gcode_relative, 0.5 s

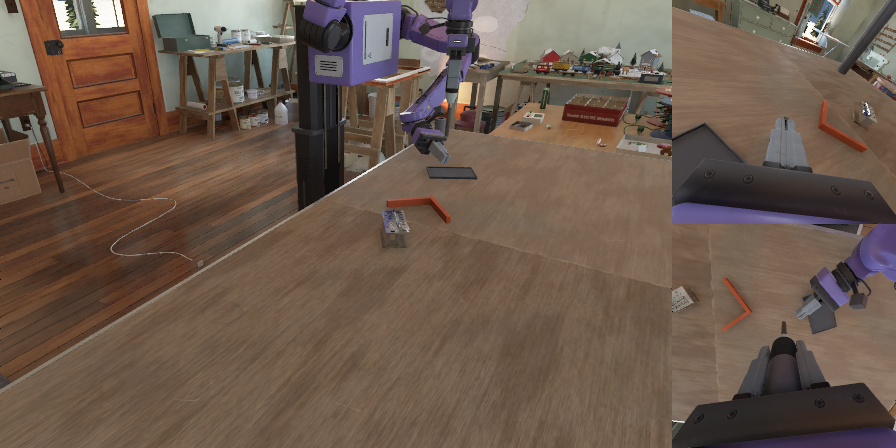R 470 -197 308, 0 0 -100, -36 93 0, 34. L 450 -147 79, 78 -54 -33, -50 -84 22, 2. Base. Camera 920 -1443 524, -50 74 -45, 83 55 0

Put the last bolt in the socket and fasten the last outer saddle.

T1 G91 G1 X0.0 Y0.0 Z0.0 A0.0 B0.0 C0.0 S0.8
T2 G91 G1 X5.5 Y-18.6 Z13.7 A-2.5 B-10.4 C-15.8 S0.0
